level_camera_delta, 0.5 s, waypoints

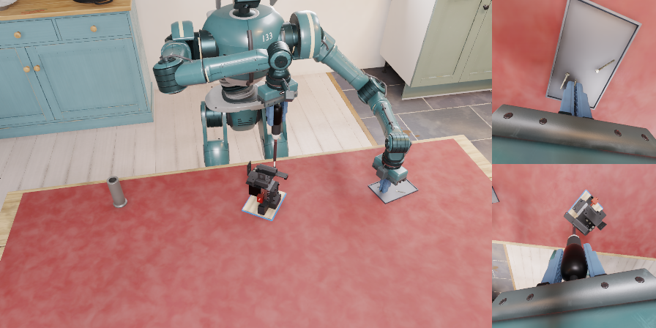R 83 711 974, 0 100 0, -87 0 -50, 34. L 473 1014 969, 1 100 1, 50 0 -86, 3. Base. Camera 1029, -1 68 74, 100 1 0

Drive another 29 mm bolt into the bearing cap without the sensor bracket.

R499510500500500500466 L500500500500500500503
